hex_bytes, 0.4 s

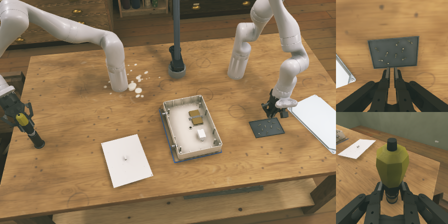R -616 984 694, 55 56 -62, -74 0 -67, 34. L 486 1044 801, 0 100 2, -99 0 -10, 9. Camera 1131, 0 79 61, 100 0 0

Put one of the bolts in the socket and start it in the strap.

800800800800800800B7F87F75B8A98197D2BA6E42
